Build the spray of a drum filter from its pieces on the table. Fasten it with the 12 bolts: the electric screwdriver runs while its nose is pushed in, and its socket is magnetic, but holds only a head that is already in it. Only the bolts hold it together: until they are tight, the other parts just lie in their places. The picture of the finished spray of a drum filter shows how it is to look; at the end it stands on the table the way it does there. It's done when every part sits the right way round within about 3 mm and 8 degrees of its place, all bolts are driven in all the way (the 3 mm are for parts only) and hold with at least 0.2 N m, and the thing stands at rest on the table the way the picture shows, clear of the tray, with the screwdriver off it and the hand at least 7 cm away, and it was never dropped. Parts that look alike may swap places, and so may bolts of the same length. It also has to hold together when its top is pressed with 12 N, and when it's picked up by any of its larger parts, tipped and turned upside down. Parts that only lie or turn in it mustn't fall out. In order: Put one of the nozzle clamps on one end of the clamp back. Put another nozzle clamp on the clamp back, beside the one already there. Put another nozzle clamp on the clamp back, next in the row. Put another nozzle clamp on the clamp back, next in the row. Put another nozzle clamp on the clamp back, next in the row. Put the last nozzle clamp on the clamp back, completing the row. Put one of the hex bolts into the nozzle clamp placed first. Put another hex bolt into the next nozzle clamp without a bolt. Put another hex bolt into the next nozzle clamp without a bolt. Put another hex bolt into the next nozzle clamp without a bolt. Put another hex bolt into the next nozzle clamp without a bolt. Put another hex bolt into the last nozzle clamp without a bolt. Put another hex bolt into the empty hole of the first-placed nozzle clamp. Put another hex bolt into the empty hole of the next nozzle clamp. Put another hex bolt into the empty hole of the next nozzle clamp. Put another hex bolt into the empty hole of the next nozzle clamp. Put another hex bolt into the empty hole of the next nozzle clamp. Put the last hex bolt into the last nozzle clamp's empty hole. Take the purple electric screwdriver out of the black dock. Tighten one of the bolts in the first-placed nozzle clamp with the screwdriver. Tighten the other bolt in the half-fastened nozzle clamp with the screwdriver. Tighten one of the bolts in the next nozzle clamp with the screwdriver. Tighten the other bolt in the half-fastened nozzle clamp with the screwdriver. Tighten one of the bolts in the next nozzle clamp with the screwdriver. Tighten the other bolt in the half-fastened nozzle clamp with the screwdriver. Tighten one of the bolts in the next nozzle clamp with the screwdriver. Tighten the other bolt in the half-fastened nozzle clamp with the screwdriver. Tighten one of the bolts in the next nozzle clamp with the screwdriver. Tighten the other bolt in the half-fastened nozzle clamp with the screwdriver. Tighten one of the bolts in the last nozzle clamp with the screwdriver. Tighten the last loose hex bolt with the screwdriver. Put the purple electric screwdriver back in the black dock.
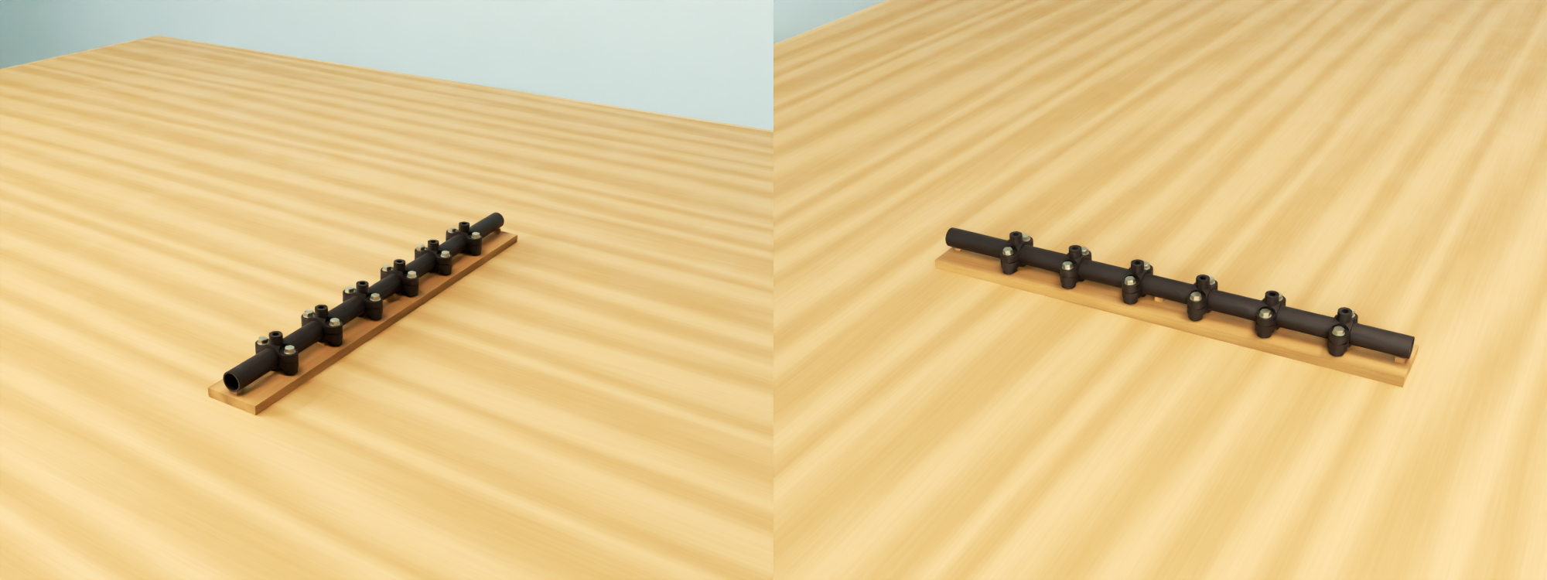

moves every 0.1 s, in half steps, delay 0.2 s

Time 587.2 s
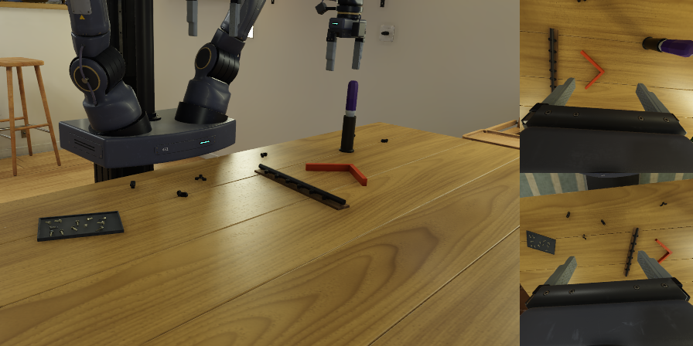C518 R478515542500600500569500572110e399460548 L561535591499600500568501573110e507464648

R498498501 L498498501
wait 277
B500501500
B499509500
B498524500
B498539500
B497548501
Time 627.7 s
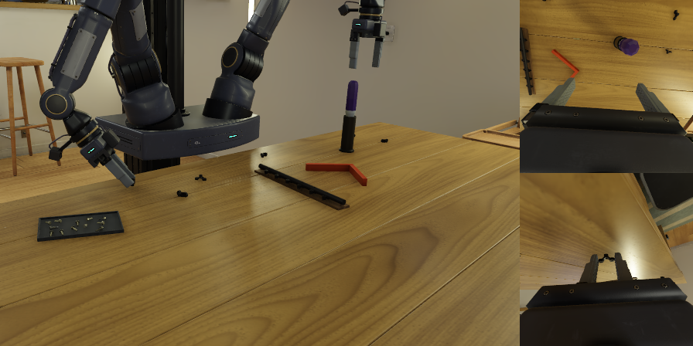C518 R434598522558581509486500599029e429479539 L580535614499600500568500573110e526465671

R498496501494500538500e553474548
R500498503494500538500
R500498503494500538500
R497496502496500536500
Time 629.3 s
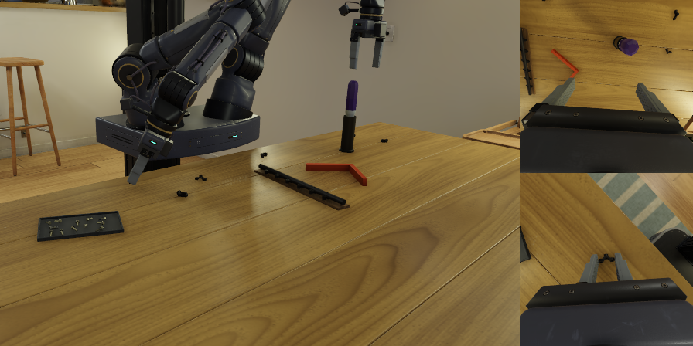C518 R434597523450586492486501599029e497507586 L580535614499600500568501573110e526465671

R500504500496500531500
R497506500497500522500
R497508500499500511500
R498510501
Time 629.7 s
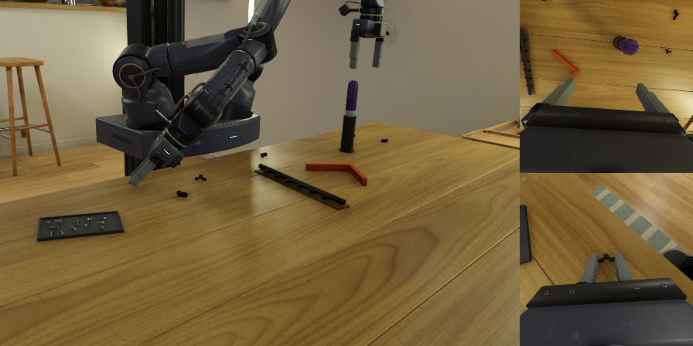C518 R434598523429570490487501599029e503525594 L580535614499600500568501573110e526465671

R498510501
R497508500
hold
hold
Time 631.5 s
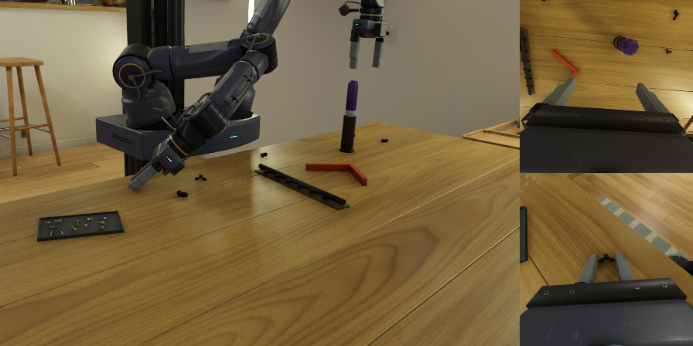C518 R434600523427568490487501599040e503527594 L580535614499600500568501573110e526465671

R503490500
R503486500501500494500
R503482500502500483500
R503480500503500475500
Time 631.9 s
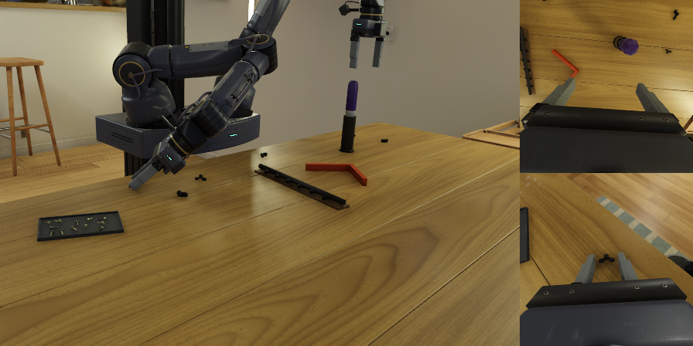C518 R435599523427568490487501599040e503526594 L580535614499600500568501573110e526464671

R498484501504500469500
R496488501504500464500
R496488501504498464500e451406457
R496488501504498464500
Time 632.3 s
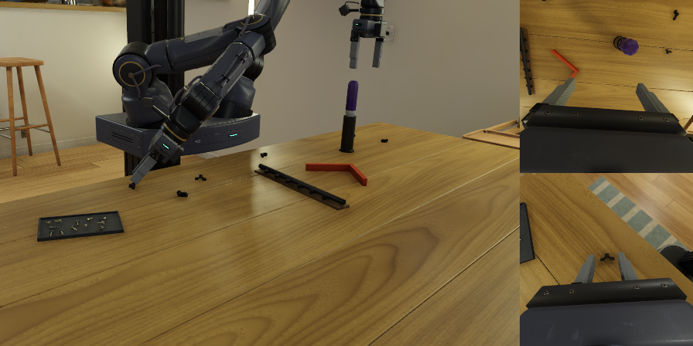C518 R435595523443581492487501599040e497507588 L580535614499600500568501573110e526464671

R496488501504500464500
R497486500506500462500e423414451
R496488498504498464500
R494488499505500464500
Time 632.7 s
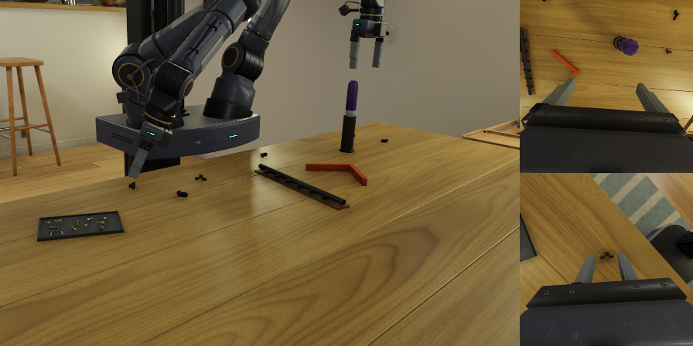C518 R435592523468595495487501599040e482486577 L580535614499600500568501573110e526464671

R494488502504500464500
R493488501506500462500e403448457
R494490499506498462500
R493494501506498462500
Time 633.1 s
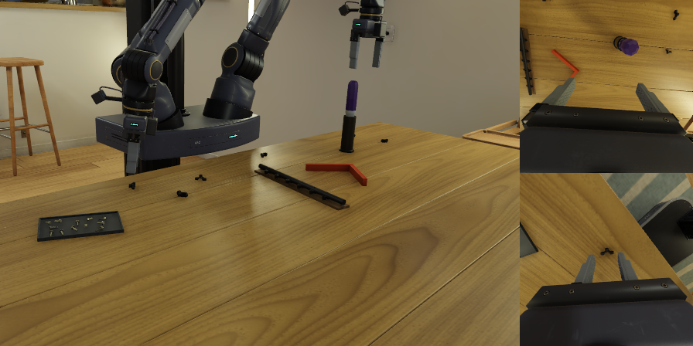C518 R434590523496600498486501599040e461472567 L580535614499600500568501573110e526465671

R490496500504500464500
R490500497504500464500e419496452
R492506499506500465500
R492508499506500462500
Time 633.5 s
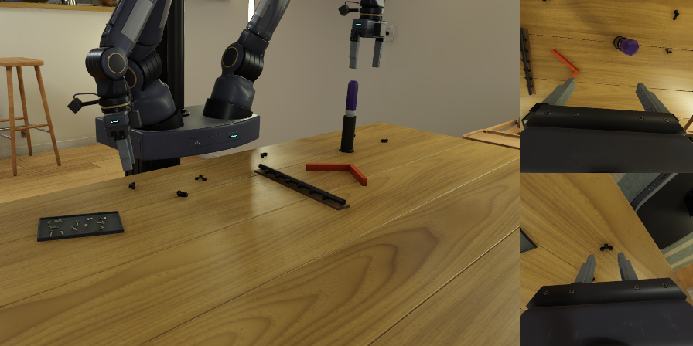C518 R432589522524597503486501599040e440468557 L580535614499600500568501573110e526465671

R494508499506498462500
R496510501505498464500
R496510501505500464500
R494510502505500471500
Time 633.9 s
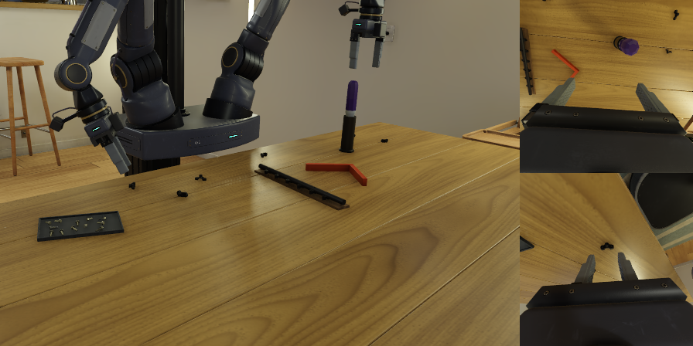C518 R431591522550586507485500599040e428474545 L580535614499600500568501573110e526464671

R494510502504500479500
R497508500501500489500
hold
hold
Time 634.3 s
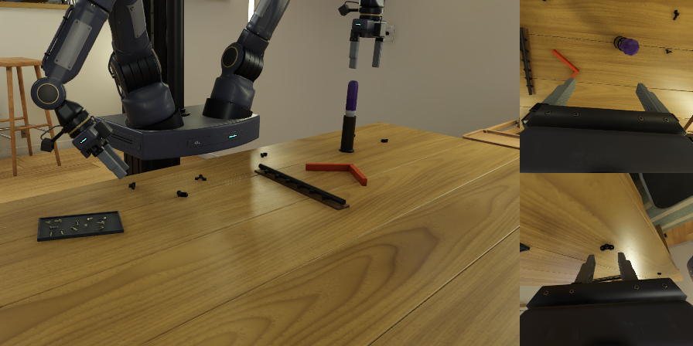C518 R430593521566574510485500599040e423481535 L580535614499600500568501573110e526464671

hold
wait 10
R500498503500500500503
R502502503
R506508505
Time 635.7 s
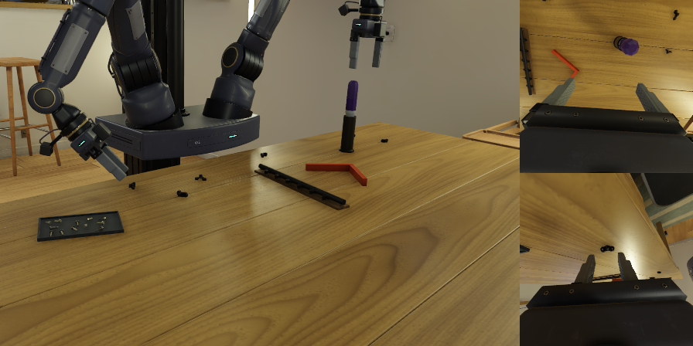C518 R430593521566574510485500599040e423481536 L580535614499600500568501573110e526464671

R513514507502500499495e511514489
R516518508
R518520506
R514516505
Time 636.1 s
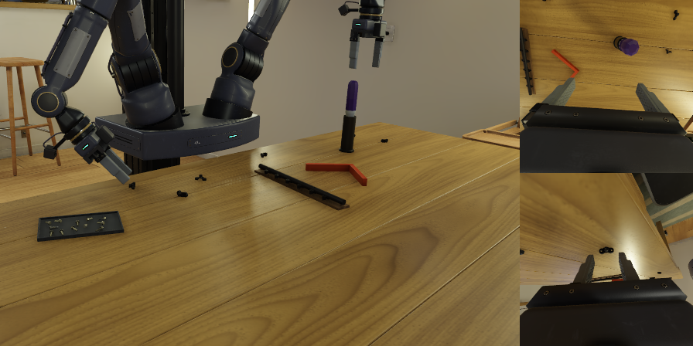C518 R433596522567574511485500599038e425484534 L580535614499600500568501573110e526465671

R511510504
R505508503
R502504503
hold
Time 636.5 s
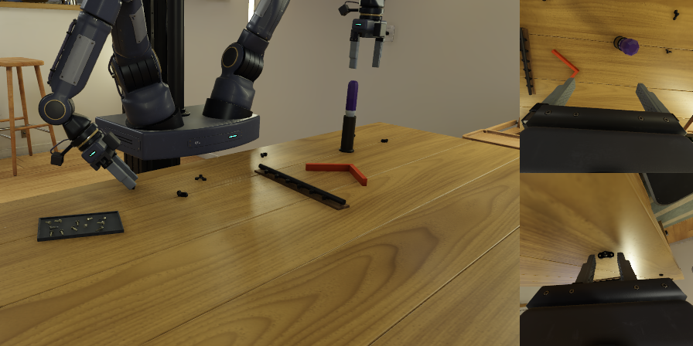C518 R435599523567574511485500599039e426486532 L580535614499600500568501573110e526464671

hold
R500500500500502500488
hold
hold
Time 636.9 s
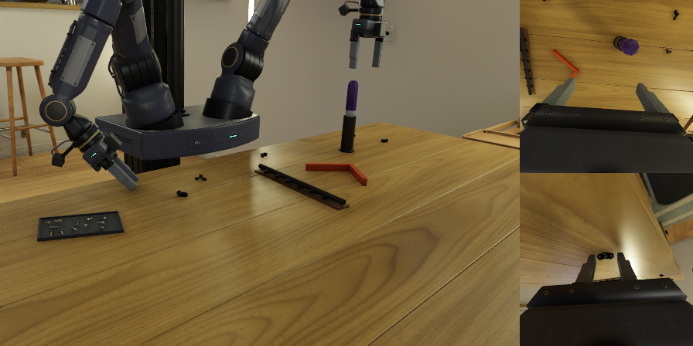C518 R435600523567574510485500599039e426486532 L580535614499600500568501573110e526464671

hold
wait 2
R500498503499498498496
hold
R498498501500500500500
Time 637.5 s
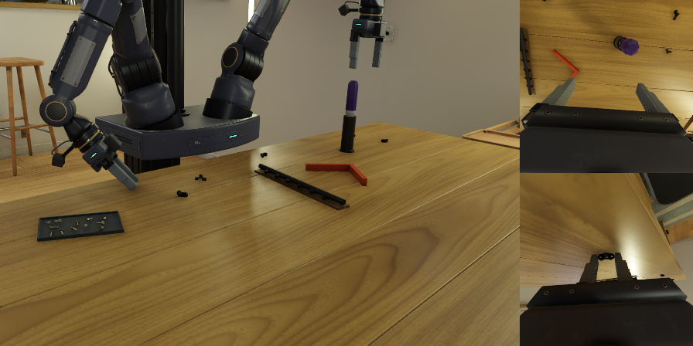C518 R435600523567574510486500599030e426486532 L580535614499600500568501573110e526465671

hold
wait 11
R498494501
R498488501
R504480502
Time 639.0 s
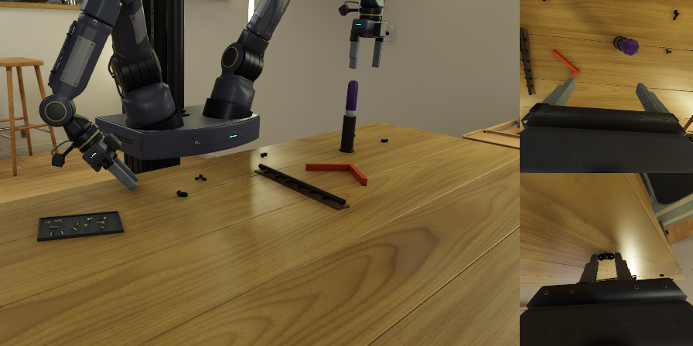C518 R435600523567574510485500599029e426485532 L580535614499600500568501573110e526465671

R510474503
R521466501499494506500e517466535
R541460501499484511500
R551464501495478516500
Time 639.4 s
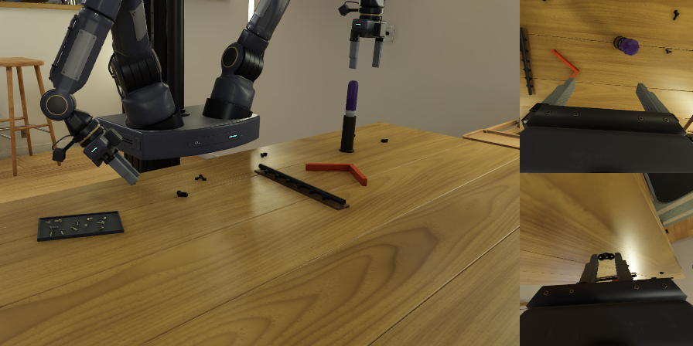C518 R437595523566574511485500599029e427480537 L580535614499600500568500573110e526464671

R550472499494474518500
R548480500492472519500
R548488500490470520500e546484540
R547492501490472520500
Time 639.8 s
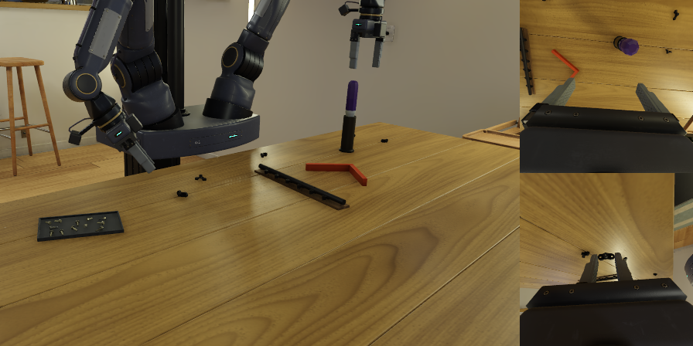C518 R448588523554582518467500595029e435472549 L580535614499600500568500573110e526464671

R548496503490470520500
R547496501489470519500
R548496500486470518500
R549496497485472517500
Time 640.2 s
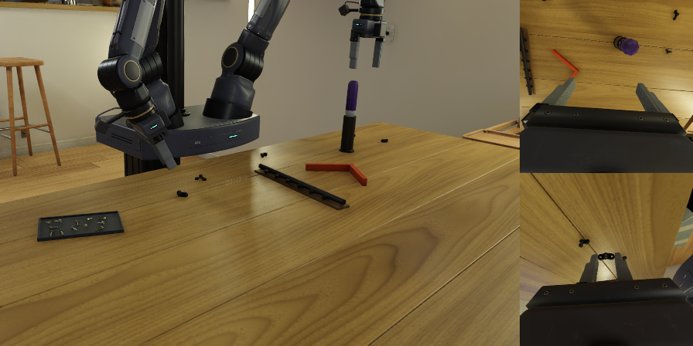C518 R459587523535591522447500585029e445470557 L580535614499600500568500573110e526464671

R548498500485472517500e554506537
R548498500484472515500
R546498500483472514500
R544498498483472514500
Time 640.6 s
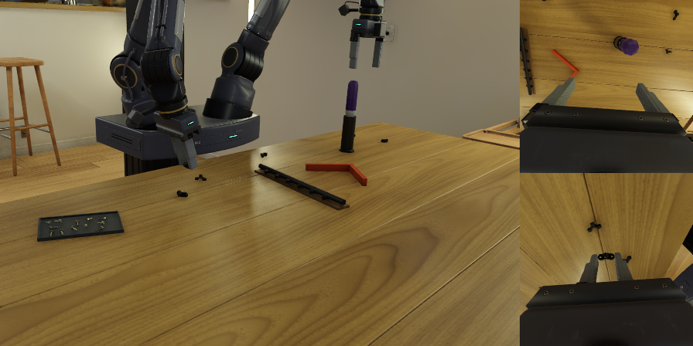C518 R470586523518597518429500571029e456471565 L580535614499600500568501573110e526464671

R546498497483470514500e548514541
R547498499481470512500
R546496500480472510500
R547498501479470509500
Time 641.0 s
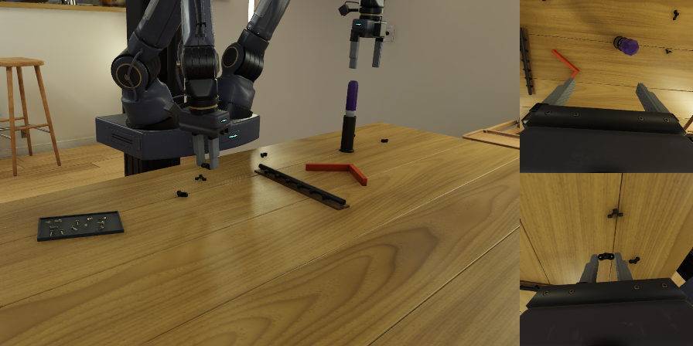C518 R480586522505600507415501553029e465473574 L580535614499600500568501573110e526465671

R548498500481470508500
R547500501479472506500
R548500500478472504500e534518544
R547500499478472504500
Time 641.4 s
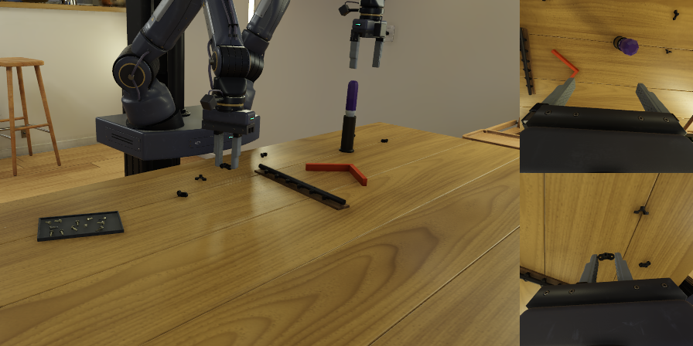C518 R491586522498600492405501533029e472476583 L580535614499600500568501573110e526465671

R548500500478470504500
R547500501477470503500
R546500500477472500500
R546498500479470499500
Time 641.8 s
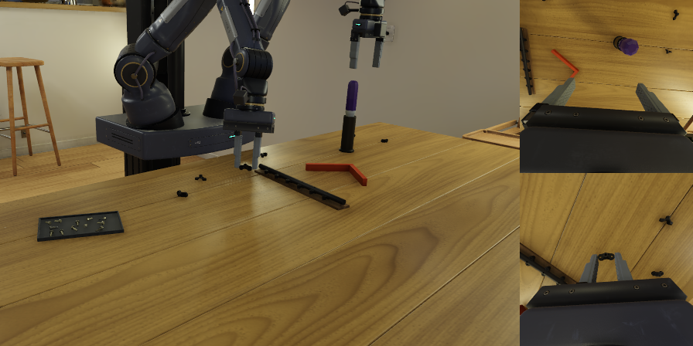C518 R502586522498597475401501511029e478479592 L580535614499600500568501573110e526464671

R546498500478470497500
R544498498478472497500
R546500500478472497500
R547502499478472494500
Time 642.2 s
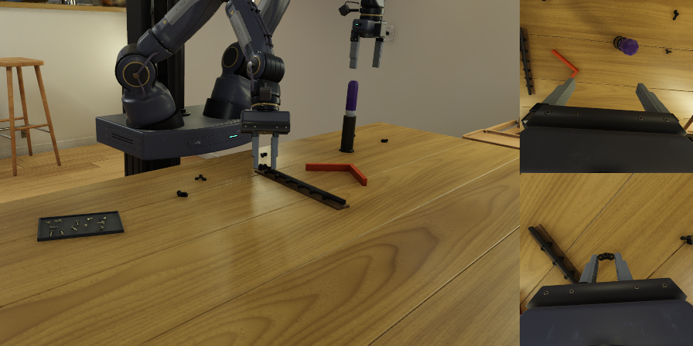C518 R513586522507591459401502488029e481482598 L580535614499600500568501573110e526464671

R547504499478470492500
R547504499480470490500
R546504500480472490500
R547504499480472490500
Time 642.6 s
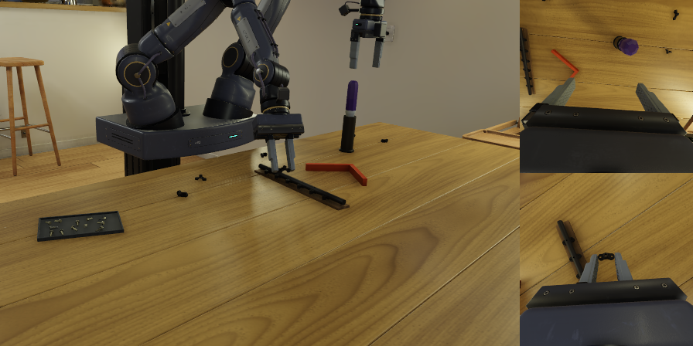C518 R524587522521582447406502466029e483484601 L580535614499600500568501573110e526464671

R550506499480470488500
R554512498483472488500
R557518498487478490500
R546518500492486493500
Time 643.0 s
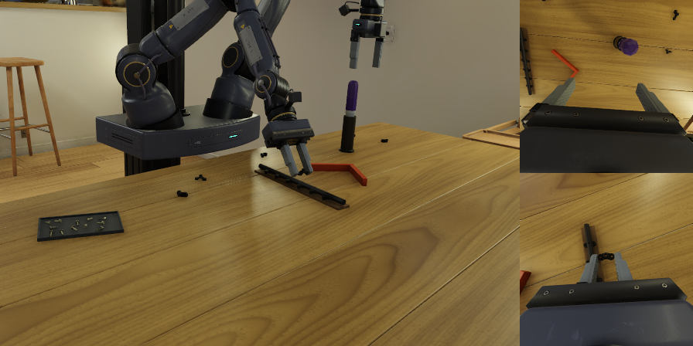C518 R535589522539572442416502446029e486488599 L580535614499600500568501573110e526464671

R529512498
R514506499499498498500
hold
hold
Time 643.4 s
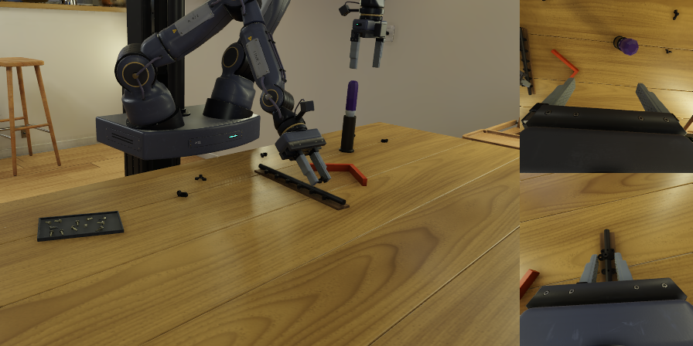C518 R544593521547567442421502439029e490493598 L580535614499600500568501573110e526464671

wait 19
R497498500500500500508
R499500496
R503502490
R505508484
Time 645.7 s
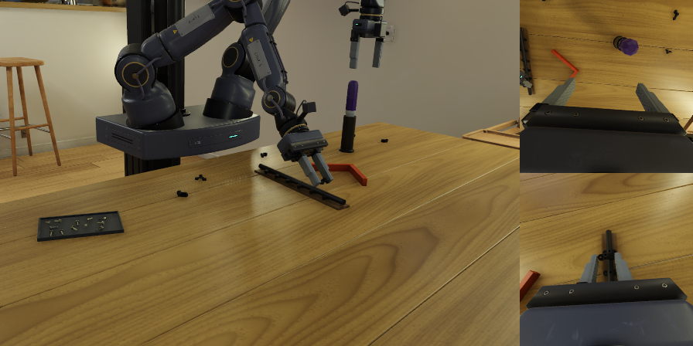C518 R544593521547567442421502439029e490494598 L580535614499600500568501573110e526464671

R504510479
R504510482
R501508489
R499508496
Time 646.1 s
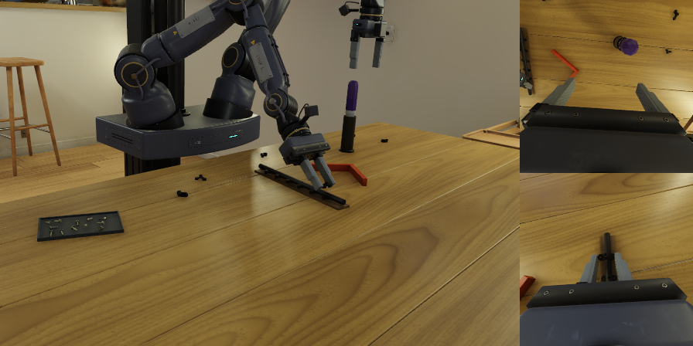C518 R546595517546567442421502439030e491496594 L580535614499600500568501573110e526464671

R499508498
R497506500
R497506500
R498506501
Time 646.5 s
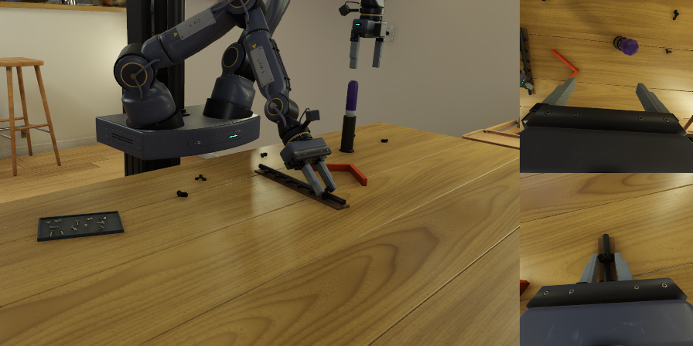C518 R546597516547567442421502439030e492497593 L580535614499600500568501573110e526464671

R498504501e506510508
hold
hold
hold
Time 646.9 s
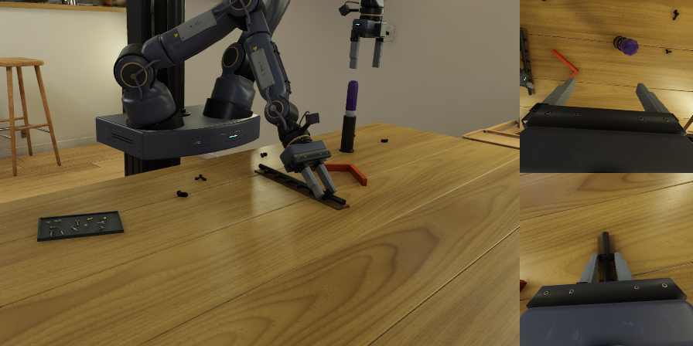C518 R546598516547567442421502439030e493499594 L580535614499600500568501573110e526464671

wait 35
R497500500500500500515 L497498500500500500460
R497500500500500500509 L501502504500500500460
L505508513499498498460
R498494501 L513514523498488497500
R498486501 L519520534496476495500
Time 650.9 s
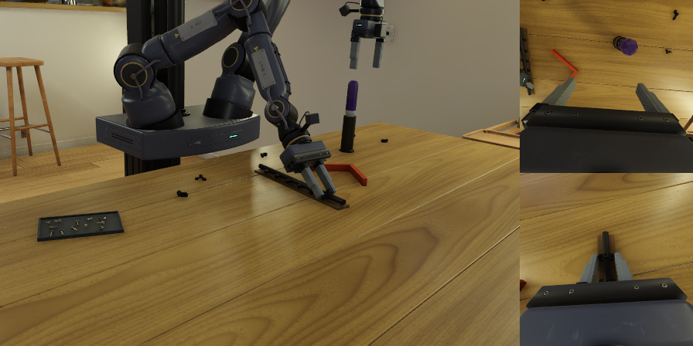C518 R546598516547567442421502439033e493499594 L581536615499600499568501574110e526464671

R497478500 L520522535495468494460
R497472500 L516518530497466492460
R492468499500502500500 L514514525495466491473
R484464500 L516514523495464491500
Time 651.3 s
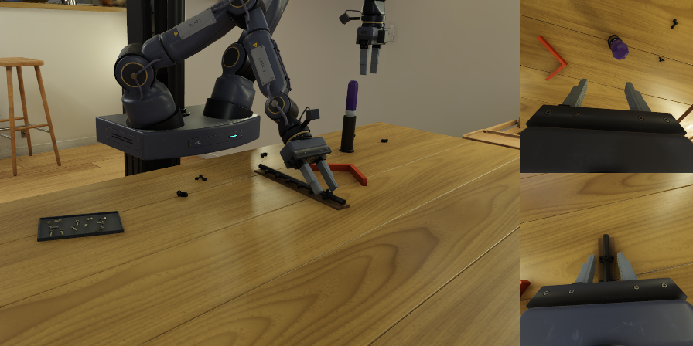C518 R546594516546567442421502439039e491496594 L586540622504600497550501587053e524464675

R462460500505510503500 L514514525497464492500
R438456498511518507500 L514516527498464491500
R423456499515526509500 L514516527499464488500
R421460503517530509500 L513516523497464490500
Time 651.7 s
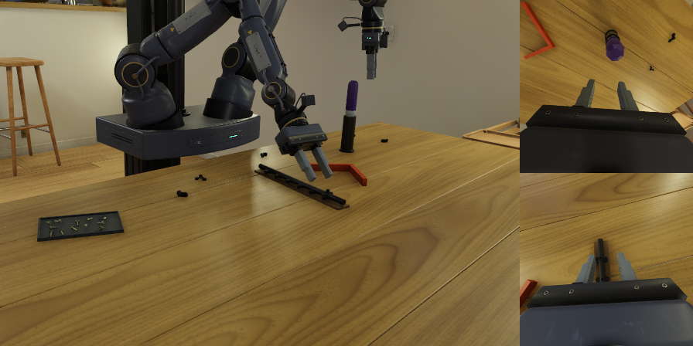C518 R538586516540571442417502445039e485487596 L590544628511599497524500597040e523463677

R421458503519532511500 L516516523498464491500
R424456501520532510500e463464511 L514514525501466492500
R424454501521532507500 L513514523501466489500
R420454502521532507500 L512516526501464489500
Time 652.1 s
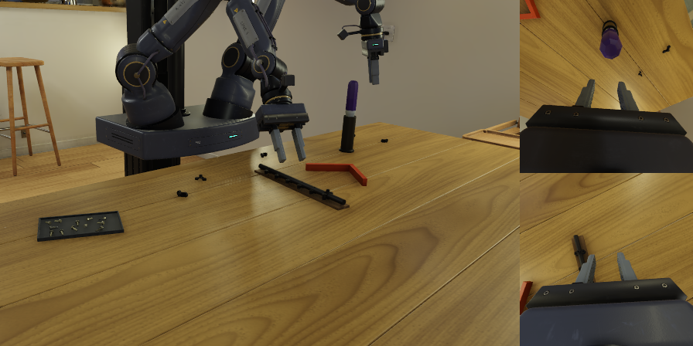C518 R521576517522581445406502466039e476478598 L594548634519598500497500600040e522463677

R422456500521532507500 L511514524501464492500
R427458501521532504500 L513514523501466492500
R426456502521532504500 L514514525503466490500
R423454502522532503500e461476492 L514514525505464491500
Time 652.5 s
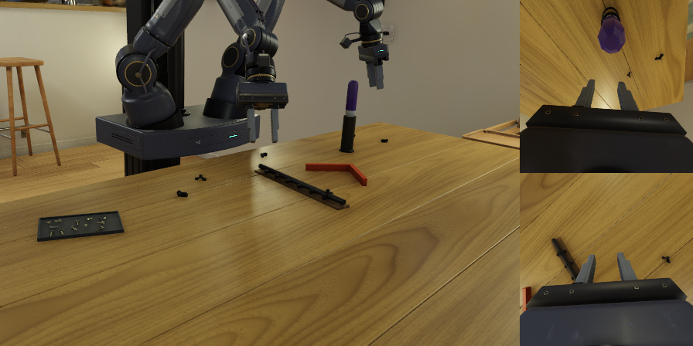C518 R505567517506589455401502490039e467470598 L597552639524597507470500595040e523463676

R426454502521532501500 L514514525505464491500
R427458501520532500500 L514514525504464492500
R424456501520532497500 L512516526504464492500
R424454501522532496500 L513518523507466492500
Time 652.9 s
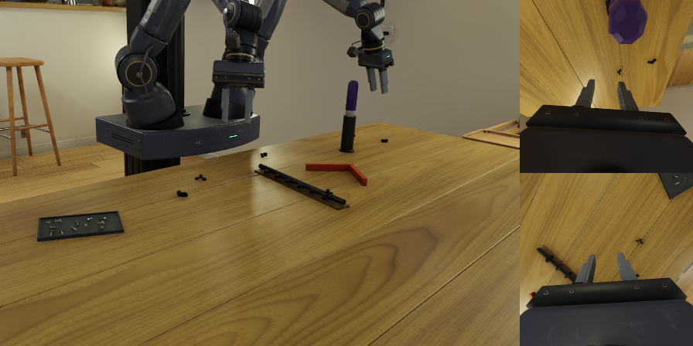C518 R489557518497595470401501514039e457465596 L601556645527595518445500583040e525464672

R423452499522532496500e456482483 L512518521507466492500
R424452496519532495500 L512520521507464492500
R422450498519532492500 L513522523508464494500
R422452500519530492500 L512522519508464494500
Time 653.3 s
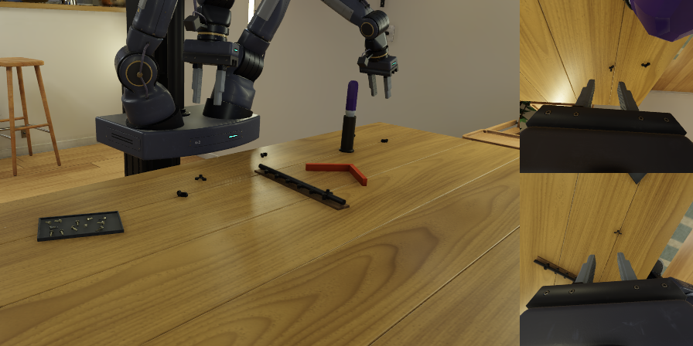C518 R473547518496599487407501538039e446460592 L604560650525592530424500565040e529466665

R424454501515526493500e453490491 L512524519508464494500
R432458500511518494500 L512524519506466495500
R451468503506510498500 L510526520508466497500
R468482502 L509526518509464495500
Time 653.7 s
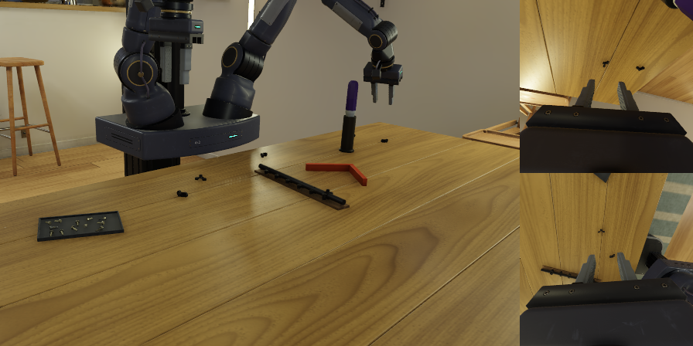C518 R457537517501600499416501555039e433457590 L607566655519589542409500542040e535471657

R486492501 L509526515510464497500
L509528515509466498500
R498498501 L508528517509466498500
L508528517509464498500
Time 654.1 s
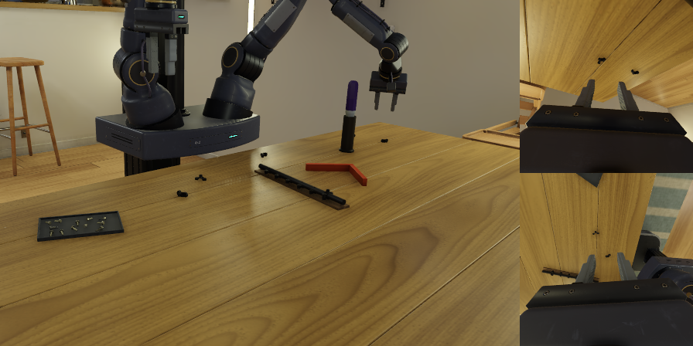C518 R453535518500600500417500556039e431457590 L609572658507585552401499515040e542478649

L508526517509464498500
L508526514508466501500
L508526514508466501500
L508528517508464501500
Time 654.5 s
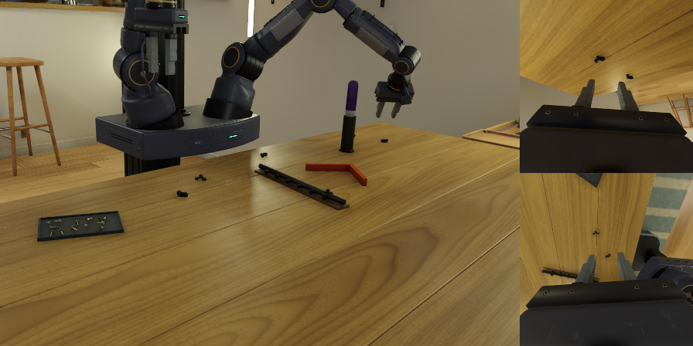C518 R453534518500600500417500556039e431457591 L611578661492581558401499488040e551489643

L508528517510466503500
L511530517510466503500
L512536519507468502500
L511542524505472503500
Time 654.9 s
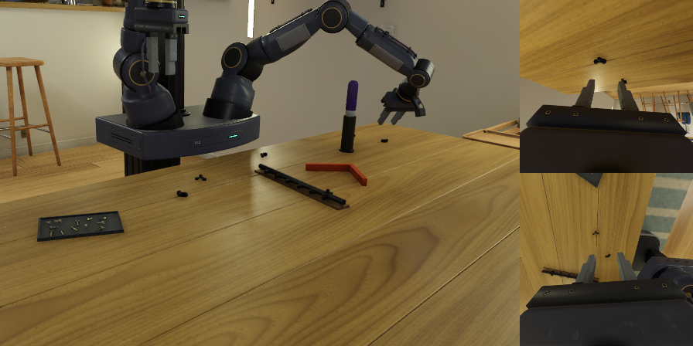C518 R453534518500600500417500556039e431457591 L613585665475577559408500461040e559503641

L509536521504480502500
L507524515
L503510508
L500502503500500500500
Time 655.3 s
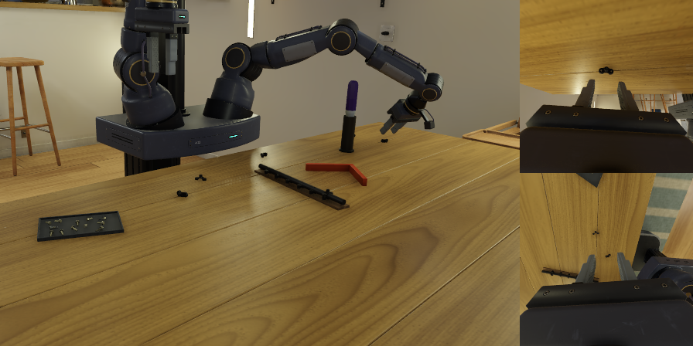C518 R453534518500600500417500556039e431457591 L616592669465574557415499448040e566516644

hold
hold
hold
hold
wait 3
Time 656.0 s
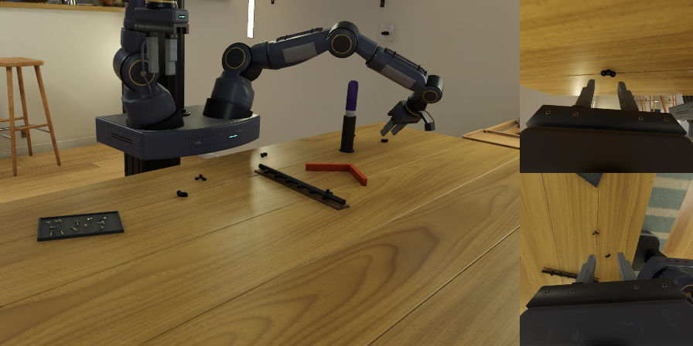C518 R453534518500600500417500556039e431457591 L616593669465574557415499448040e566517644

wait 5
L497498500
hold
hold
hold
hold
L498498501500500500503
L497504500
L496510498
L496516501
L494520505499498498494
L492518506
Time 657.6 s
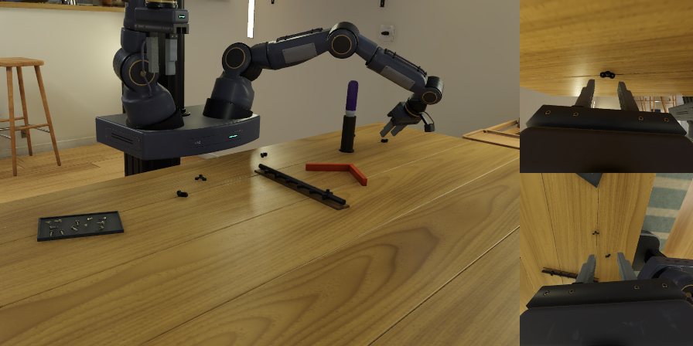C518 R453534518500600500417500556039e431457591 L616595669465574557415499448043e566518644

L492512509
L493508508502500499505
L495504506
hold
